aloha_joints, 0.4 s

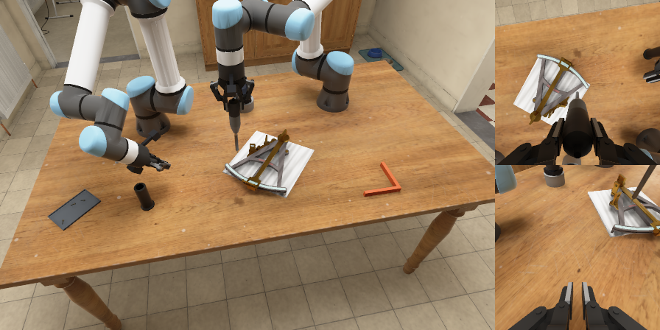R joints -23 4 123 93 72 23, 416 -350 866, -36 49 -80, 79 61 2, 12. L joints 44 13 83 97 90 36, 394 -85 1060, 1 0 -100, -14 -99 0, 37. Camera 1204 -166 1625, -69 10 -72, 17 98 -3
[0.765, 0.227, 1.444, 1.688, 1.573, 0.626, 0.43, -0.410, 0.069, 2.142, 1.618, 1.256, 0.403, 0.14]

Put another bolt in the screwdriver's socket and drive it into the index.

[0.747, 0.114, 1.647, 1.773, 1.576, 0.609, 0.32, -0.490, -0.159, 2.356, 2.044, 1.529, 0.613, 0.18]
